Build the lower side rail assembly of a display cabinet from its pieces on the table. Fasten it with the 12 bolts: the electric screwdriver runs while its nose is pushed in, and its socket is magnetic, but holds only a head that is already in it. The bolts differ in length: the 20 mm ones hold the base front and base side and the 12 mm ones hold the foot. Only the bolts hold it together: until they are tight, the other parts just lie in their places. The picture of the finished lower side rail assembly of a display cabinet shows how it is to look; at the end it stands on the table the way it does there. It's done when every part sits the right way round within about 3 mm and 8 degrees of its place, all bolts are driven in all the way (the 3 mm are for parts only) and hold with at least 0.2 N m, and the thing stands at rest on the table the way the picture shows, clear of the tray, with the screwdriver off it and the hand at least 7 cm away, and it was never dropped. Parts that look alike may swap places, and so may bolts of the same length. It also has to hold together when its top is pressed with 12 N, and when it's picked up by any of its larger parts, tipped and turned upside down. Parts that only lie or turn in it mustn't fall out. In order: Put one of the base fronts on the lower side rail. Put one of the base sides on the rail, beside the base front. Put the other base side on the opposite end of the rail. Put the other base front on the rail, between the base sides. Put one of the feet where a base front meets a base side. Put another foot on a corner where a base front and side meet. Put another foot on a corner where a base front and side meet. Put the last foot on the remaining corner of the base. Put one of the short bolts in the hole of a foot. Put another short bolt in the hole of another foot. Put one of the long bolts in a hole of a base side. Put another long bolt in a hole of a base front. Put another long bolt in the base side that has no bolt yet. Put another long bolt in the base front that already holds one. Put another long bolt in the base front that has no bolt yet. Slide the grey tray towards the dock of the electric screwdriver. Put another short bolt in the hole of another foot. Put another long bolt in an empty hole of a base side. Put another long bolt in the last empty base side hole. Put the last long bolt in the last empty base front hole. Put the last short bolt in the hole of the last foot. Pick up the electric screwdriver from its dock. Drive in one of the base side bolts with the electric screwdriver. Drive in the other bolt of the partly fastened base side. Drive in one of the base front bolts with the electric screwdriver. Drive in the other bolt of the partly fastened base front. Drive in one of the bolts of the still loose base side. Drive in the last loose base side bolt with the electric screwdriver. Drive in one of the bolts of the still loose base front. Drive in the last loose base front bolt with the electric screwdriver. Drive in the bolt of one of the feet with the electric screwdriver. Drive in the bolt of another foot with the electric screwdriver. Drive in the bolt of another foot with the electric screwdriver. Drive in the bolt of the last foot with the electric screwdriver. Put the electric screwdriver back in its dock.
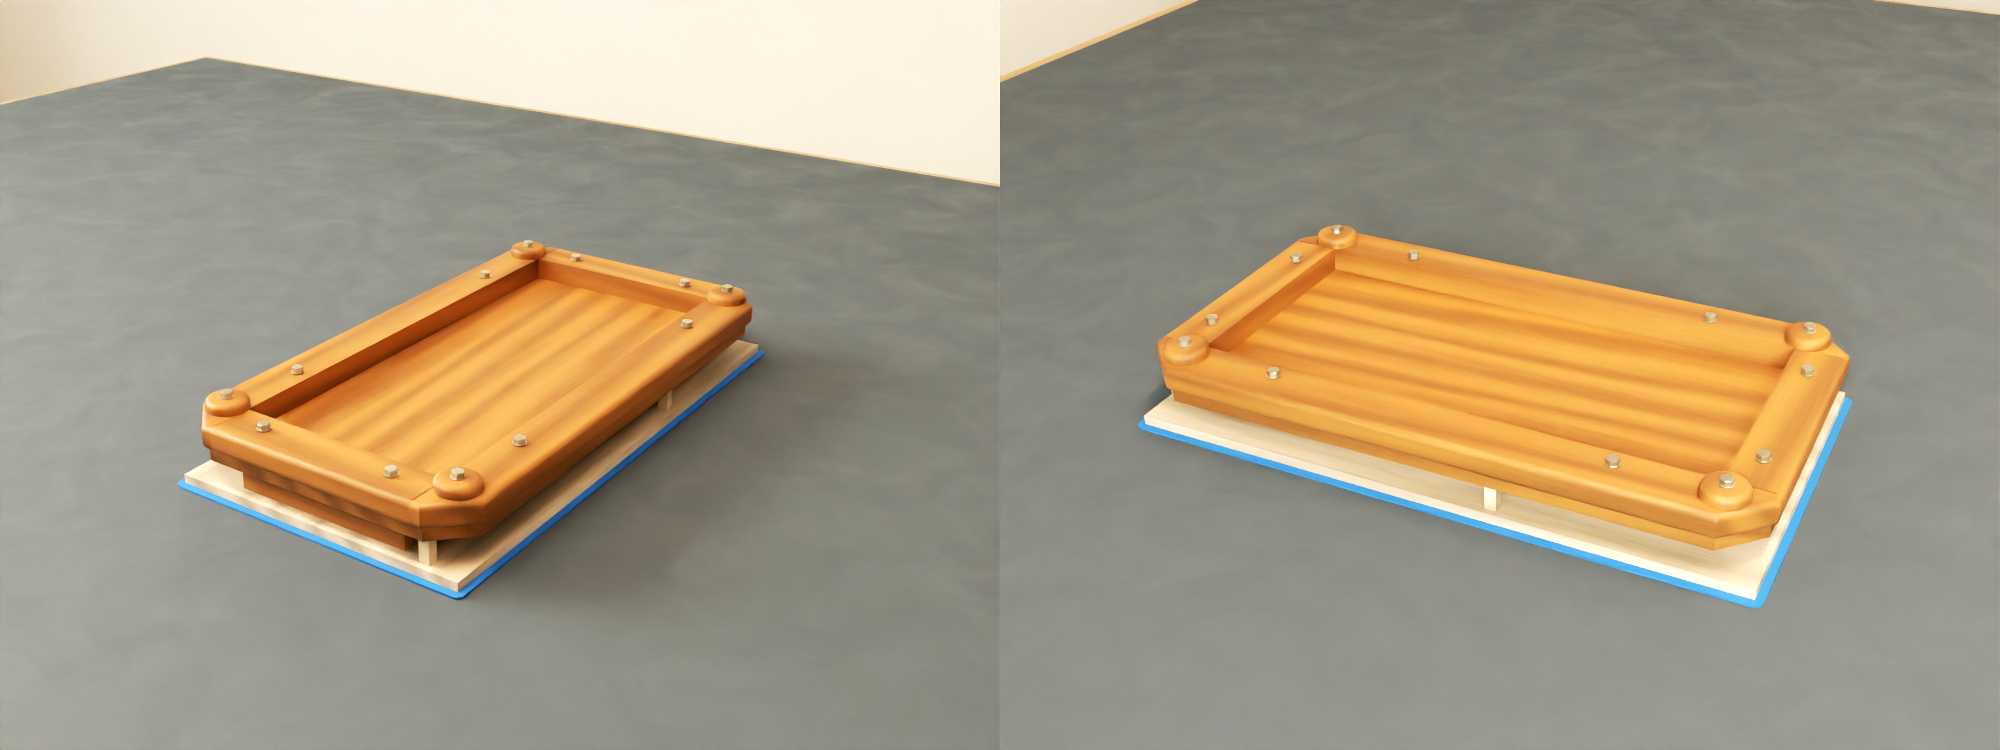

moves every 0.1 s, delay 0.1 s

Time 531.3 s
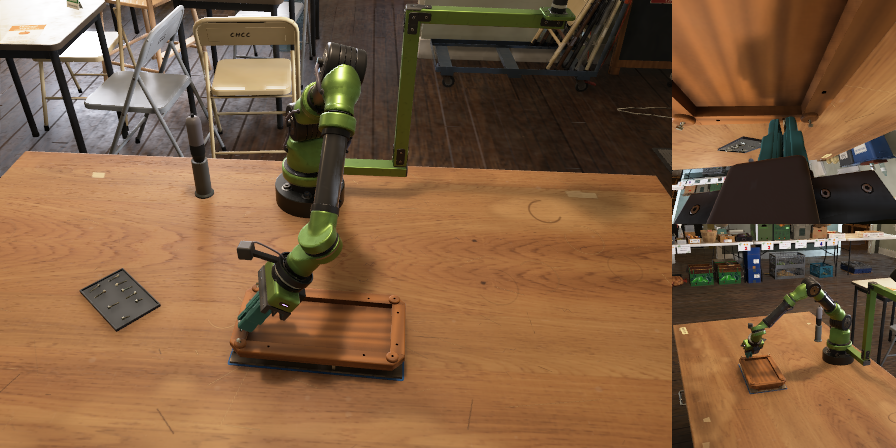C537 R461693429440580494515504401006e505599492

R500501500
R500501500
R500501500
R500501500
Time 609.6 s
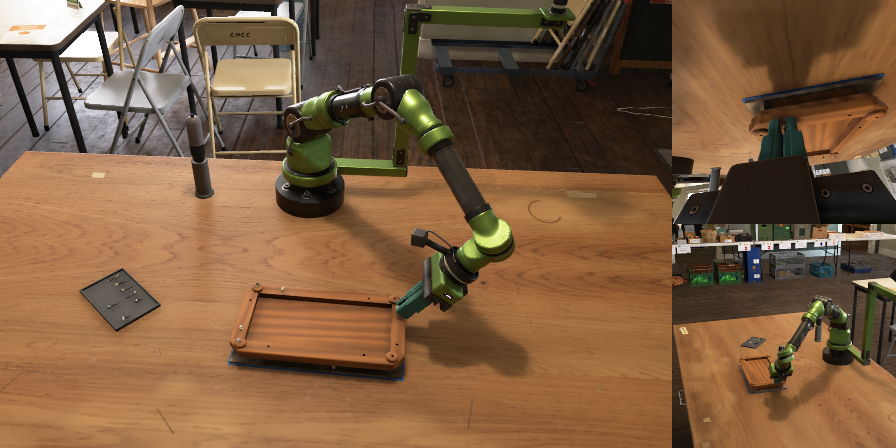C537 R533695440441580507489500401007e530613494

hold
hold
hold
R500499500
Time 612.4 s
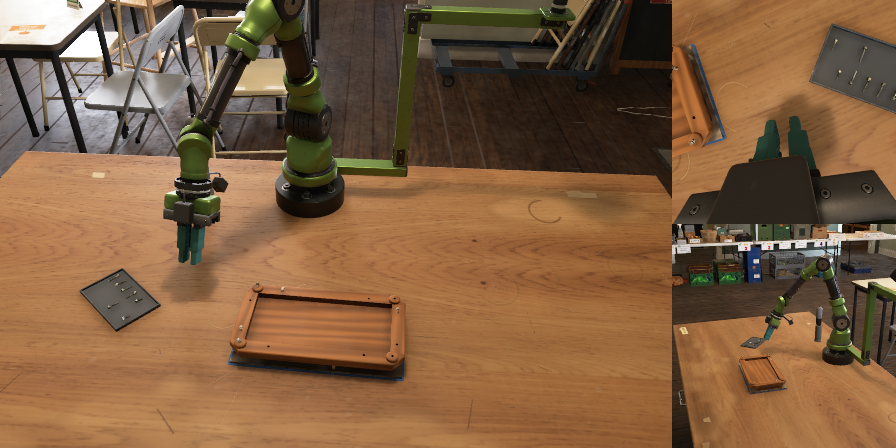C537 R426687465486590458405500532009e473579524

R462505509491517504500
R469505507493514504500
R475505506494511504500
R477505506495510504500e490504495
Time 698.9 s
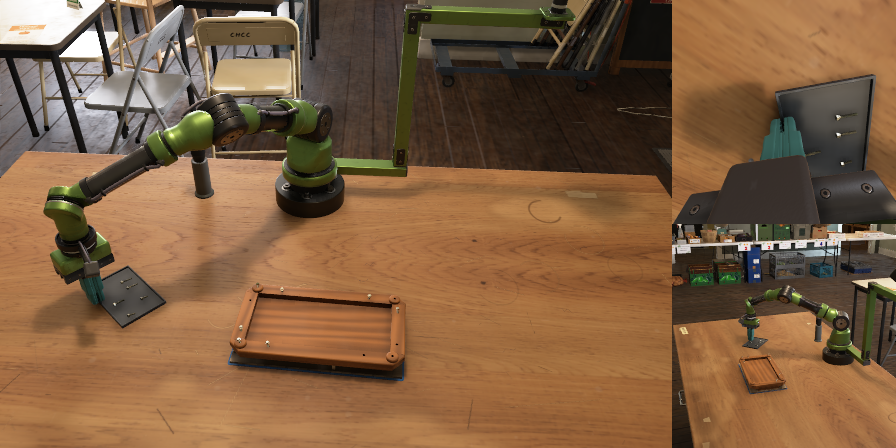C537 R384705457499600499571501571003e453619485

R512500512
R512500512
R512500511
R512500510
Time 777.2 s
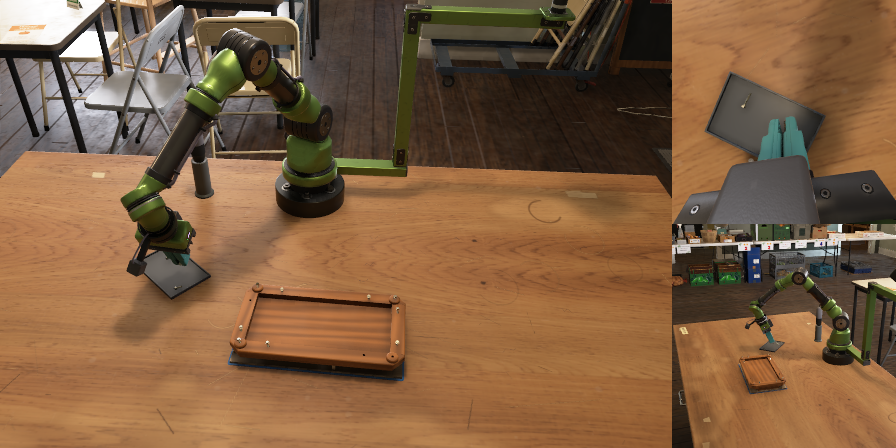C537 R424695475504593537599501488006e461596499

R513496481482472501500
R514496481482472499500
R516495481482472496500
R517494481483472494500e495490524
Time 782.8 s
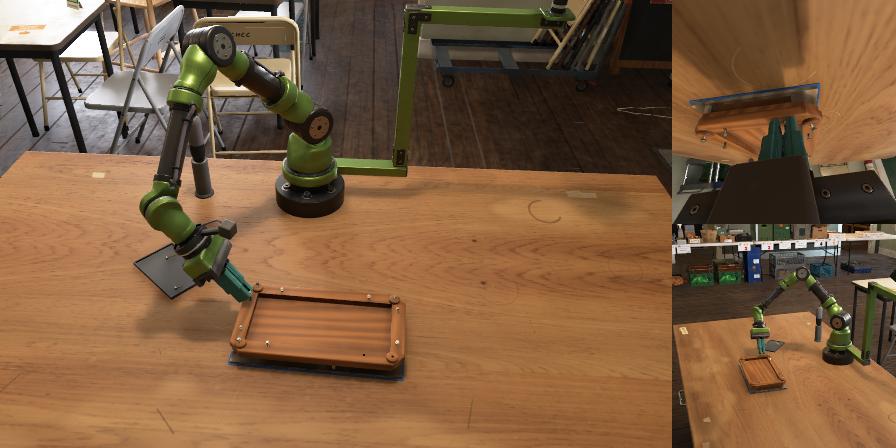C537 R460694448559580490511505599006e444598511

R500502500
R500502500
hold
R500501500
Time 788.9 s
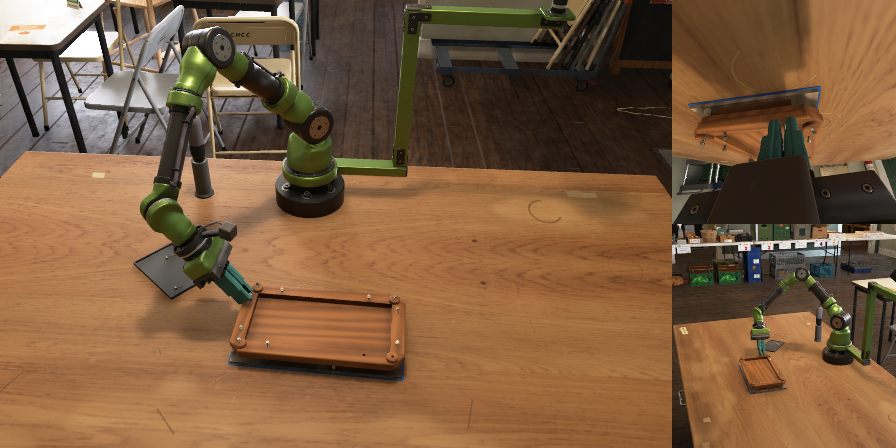C537 R460695448559580489511505599012e443598511

hold
R498494500
R494484500
R488483503501507504500
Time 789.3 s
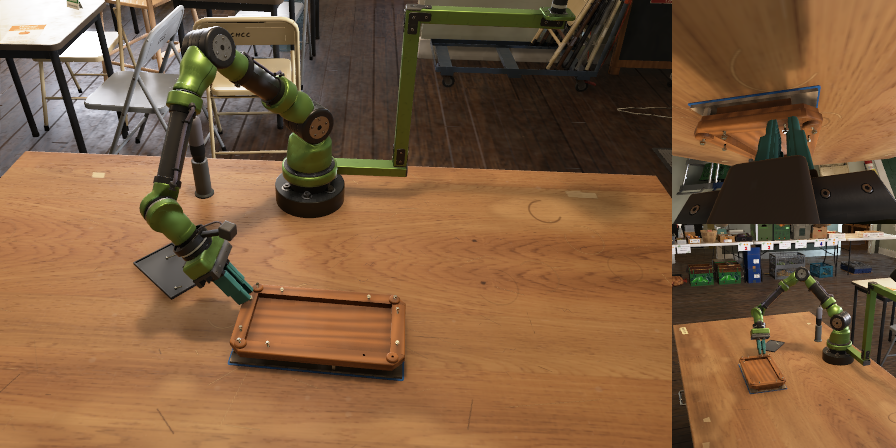C537 R459693448559580489511505599011e444597512

R483491508504517510500
R478499512506524514500
R476503514507527516500
R475504515508528516500
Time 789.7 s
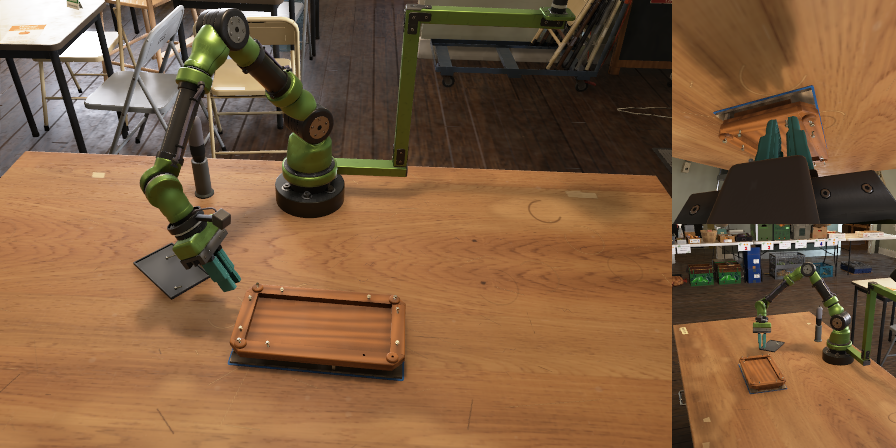C537 R451690452540589481537503593011e455587517

R475504515510528515500
R476504516512528513500
R476504517513528512500
R477503518514528511500
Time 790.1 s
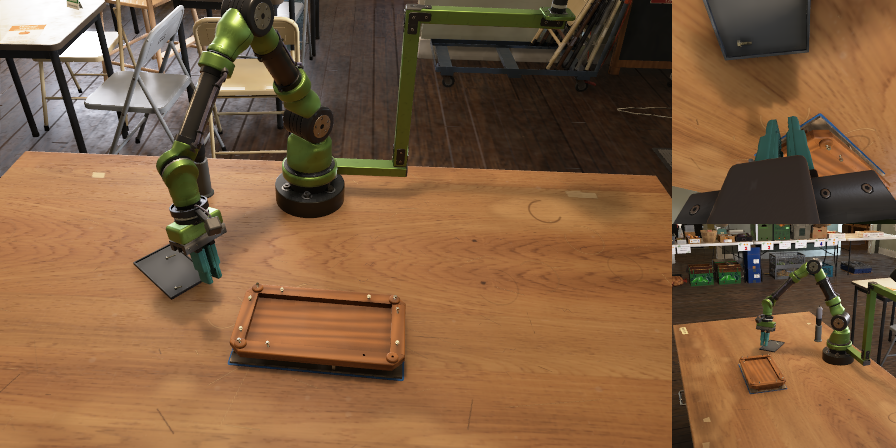C537 R440692458511598484572503569011e465584517

R478503519516528509500e508503487
R478503520517528508500
R479503520517529506500
R481503519518529504500
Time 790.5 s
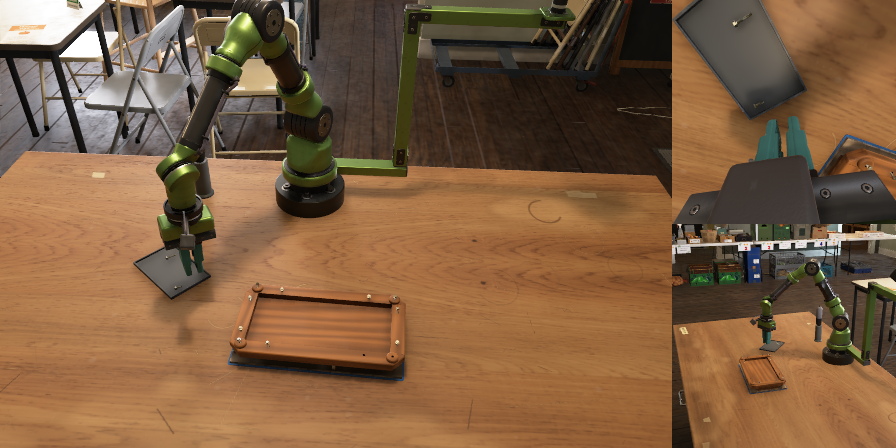C537 R430693467495600507594502533011e467586510

R482502519518528502500
R483501519518528500500
R484501519518528497500
R485501519517528495500
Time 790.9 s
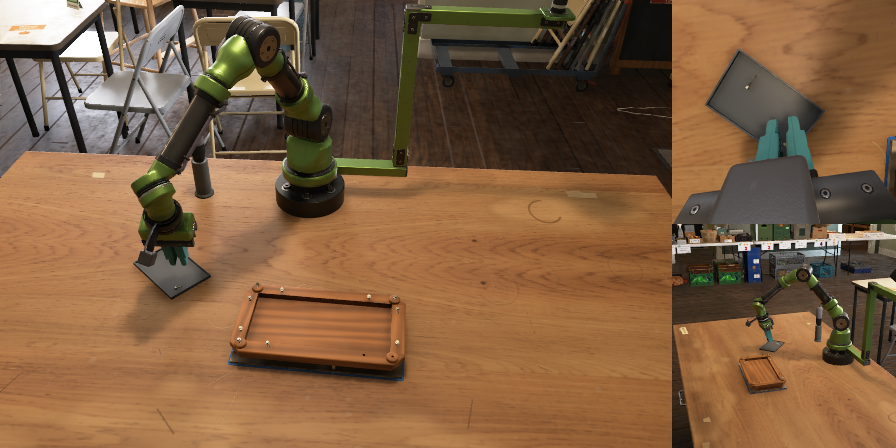C537 R421694475503593535599501490011e462596499

R486501519517528494500
R486501517516527493500
R487501515514526491500e466533494
R490502513512523491500
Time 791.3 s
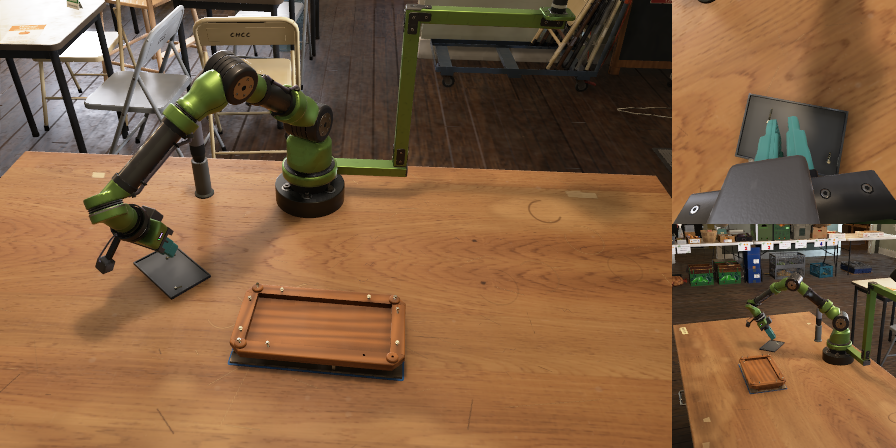C537 R415694483530581551586500450011e449610493

R494505511509518493500
R498508508505512495500
R502510505502505498500
R503509503
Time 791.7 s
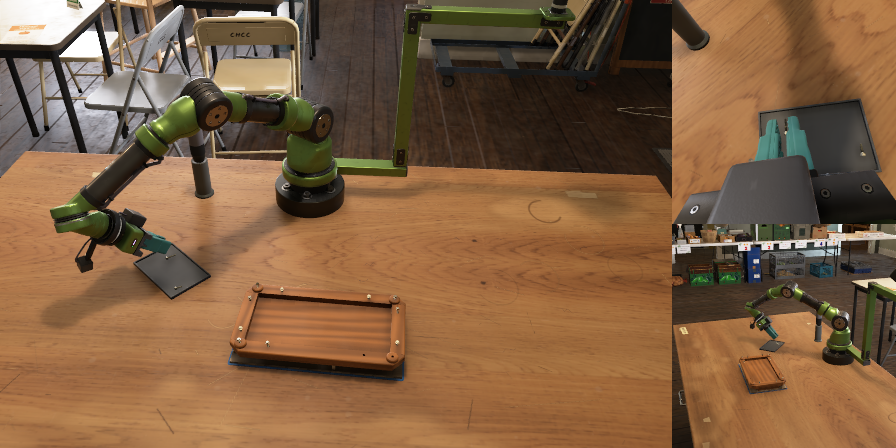C537 R412697487549571550572500430011e442618492

R502506502
R501503500
R500501500
hold
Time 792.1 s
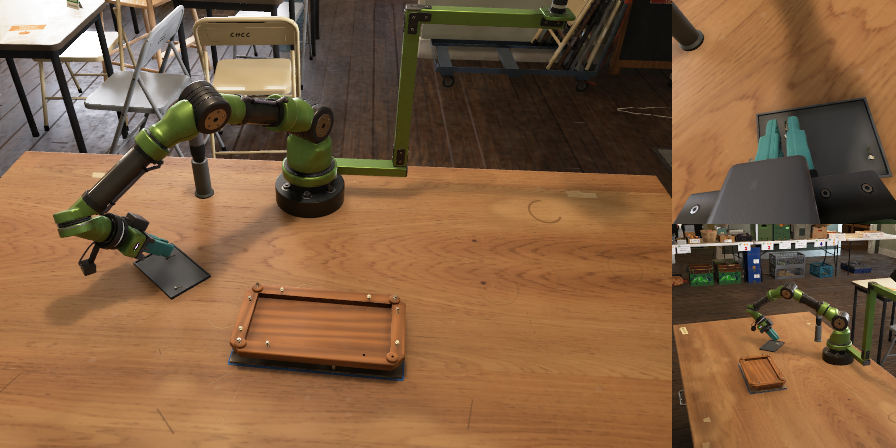C537 R413699488549571551572500430011e442618492

R500500500
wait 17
R500502501
R501505502500501500500
R502506502
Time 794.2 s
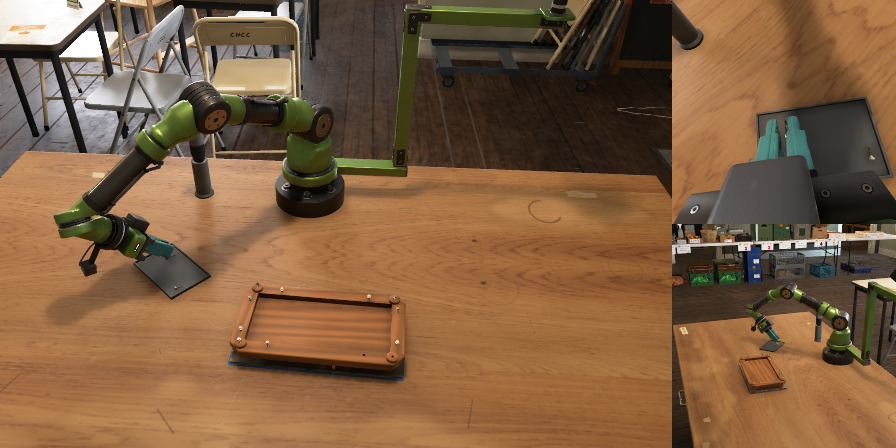C537 R413700488549571550571500430011e442618492

R501506501
R501506500
R500505500
R500503500
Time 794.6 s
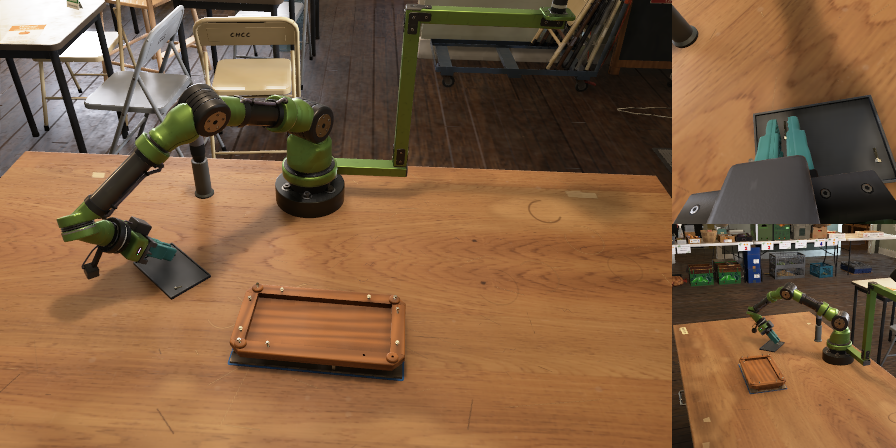C537 R414702488550571550571500430011e442619492

R500502500
hold
hold
R500500500500500500489
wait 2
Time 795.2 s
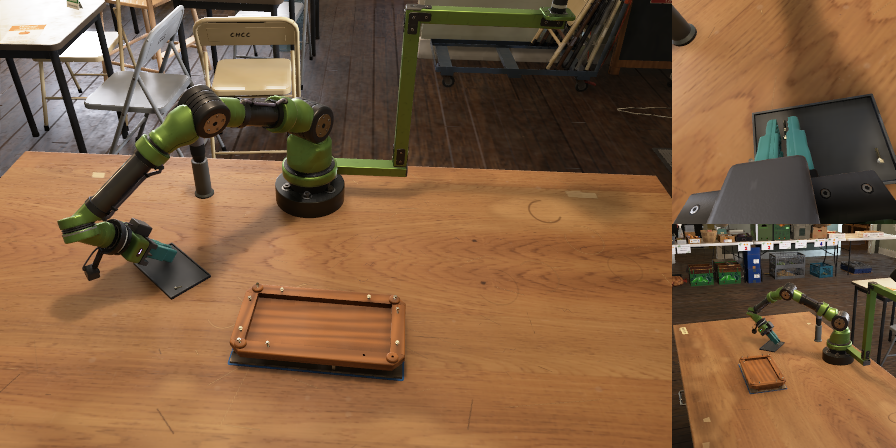C537 R414703488550571550571500430011e442620491

hold
hold
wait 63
R500499500
R501490500499500500500
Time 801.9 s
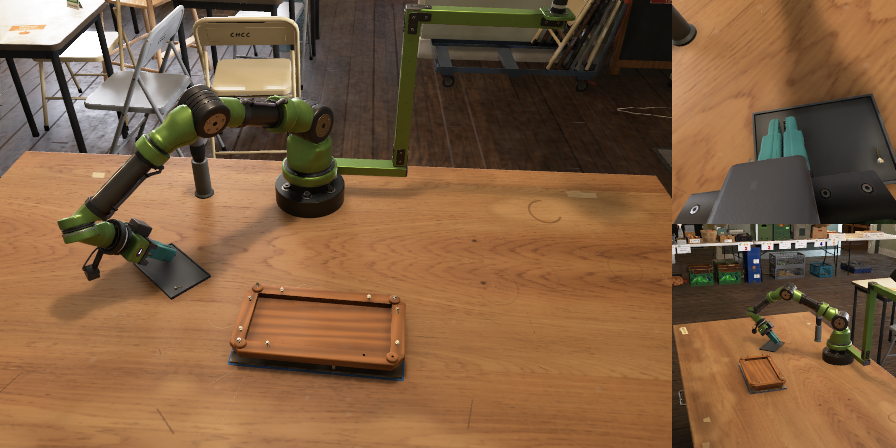C537 R414703488550571550571500430006e442620491

R502481499497498502500
R507484493490492507500
R513492488483486512500
R516495484479484514500
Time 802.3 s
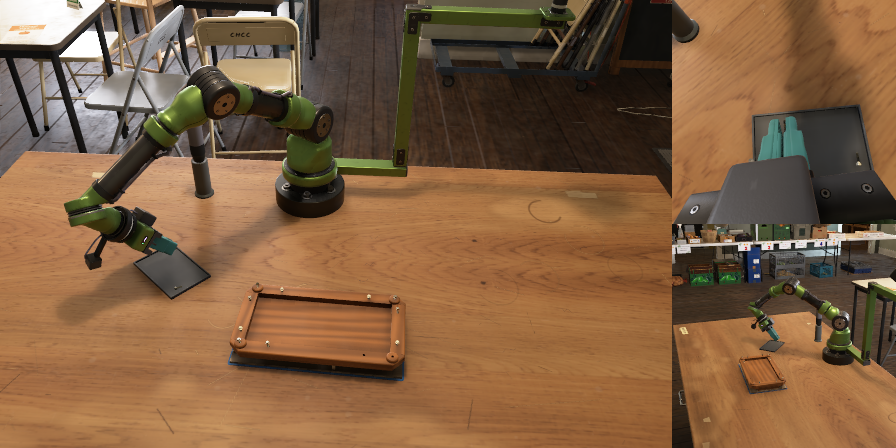C537 R416697486540580545577497436006e447611493

R517496482477483515500e535455525
R517496481477482516500
R518495480476482515500
R519495480475483512500
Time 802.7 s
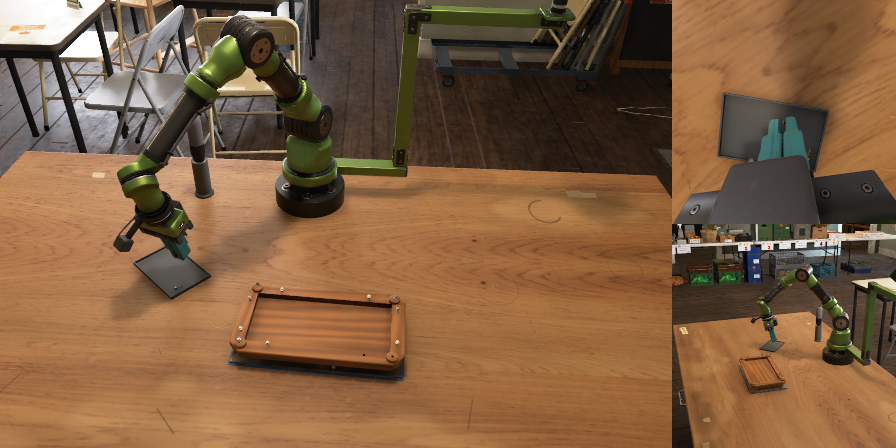C537 R425695477508598516593498464006e466588507

R519494480474483509500
R521494478472482506500
R522494479472482504500
R519494482476485503500
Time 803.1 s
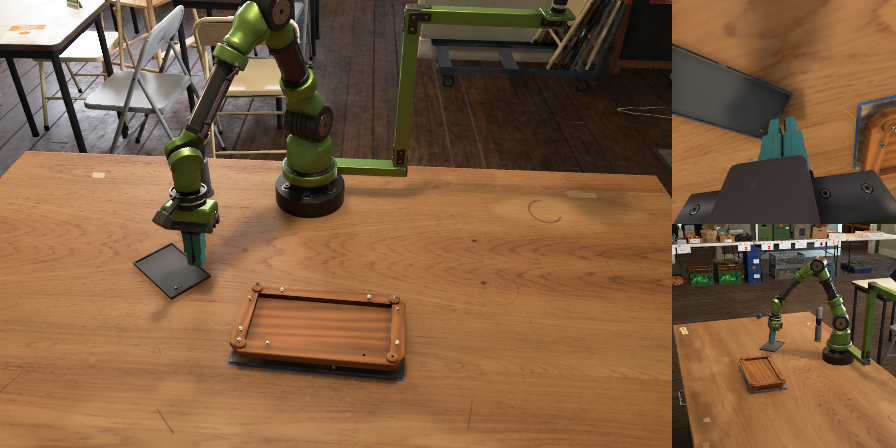C537 R434693469500598480599498487006e470581519

R515494485480487502500
R515494486482488502500
R521494483483490502500
R529493479485490502500
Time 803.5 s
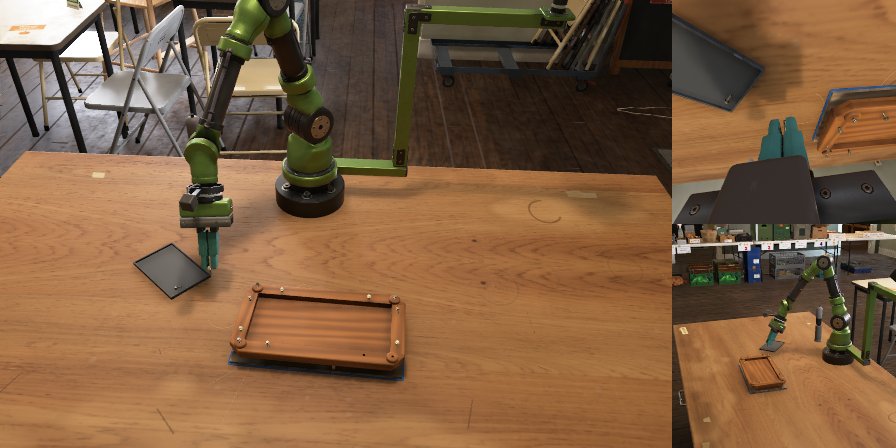C537 R443690462504586449600501509006e468578530

R534493477488492501500
R539494475
R544495473498499500500
R545495472
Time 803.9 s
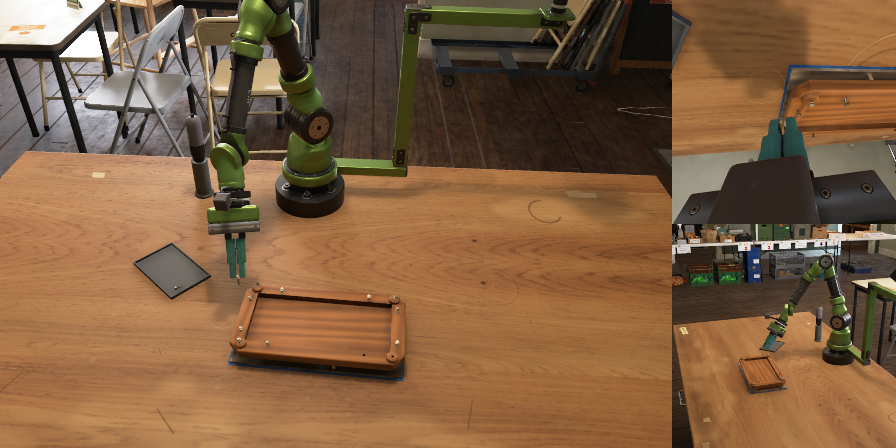C537 R458687453507580441599503516006e469578530

R544494472
R545494472
R544496474
R540498477
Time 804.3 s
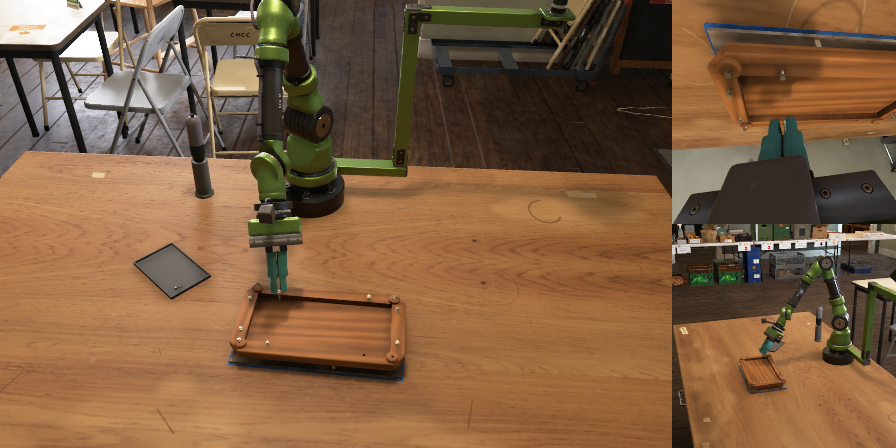C537 R481685440507580440599503516006e477578523

R537499478
R538500477
R540501476
R541501476
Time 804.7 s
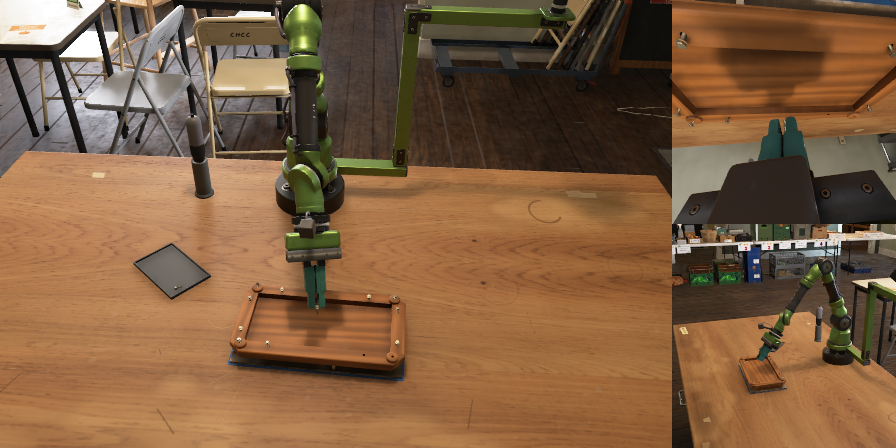C537 R496685431507580440599503516006e486580517

R540502476
R531505480
R521509485
R511511490
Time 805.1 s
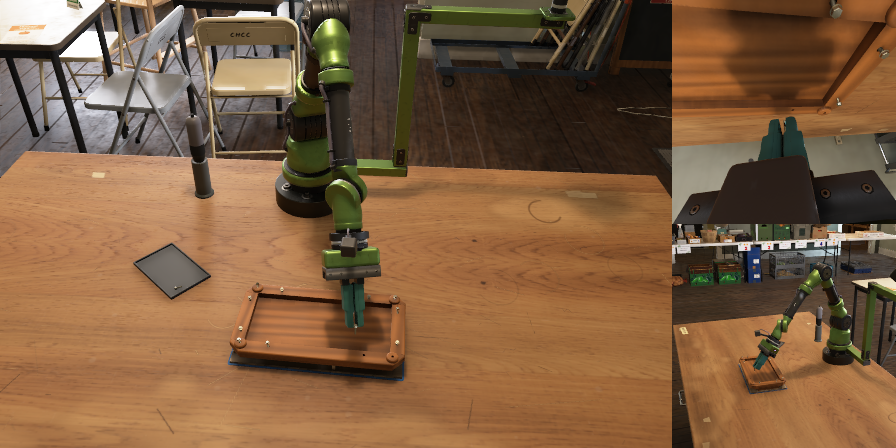C537 R512687422507580440599503516006e498584510

R504511495
R501509497
R500506498
hold
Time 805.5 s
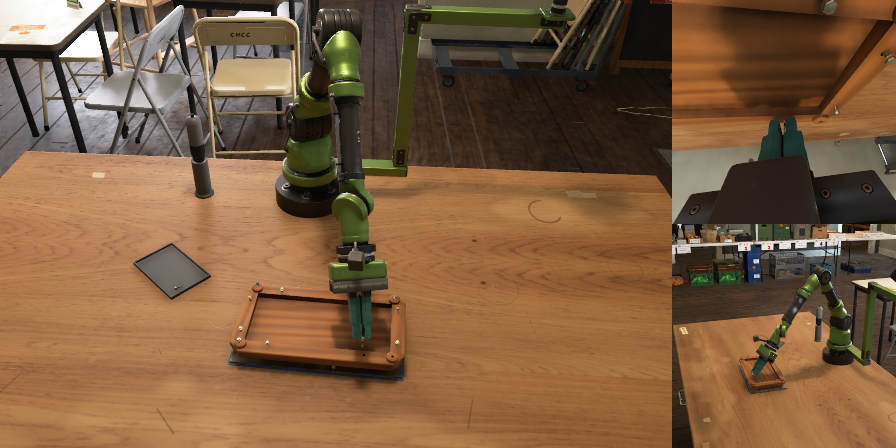C537 R514692420507580440599503516006e503588505

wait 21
R501500499
R501500497
R501501496
R501501495
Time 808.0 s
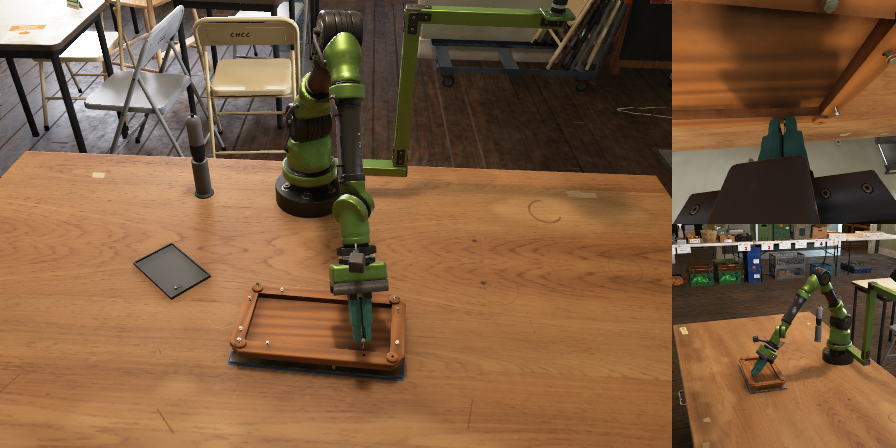C537 R514692419507580440599503516006e503588505

R500501495
R500501496
R501501497
R501501499
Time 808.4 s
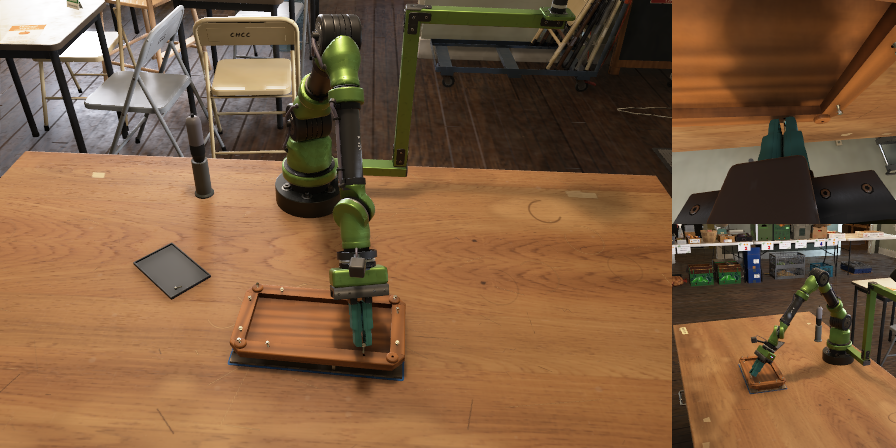C537 R514692417507580440599503516006e503589503

R500502500
hold
R500501500
R500501500
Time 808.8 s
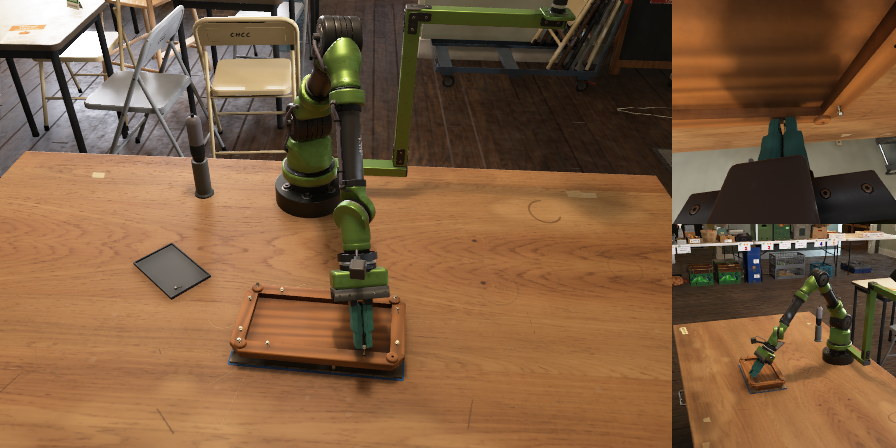C537 R514693417507580440599503516006e503589503

R500501500
R500501500
R500502500
R500502500
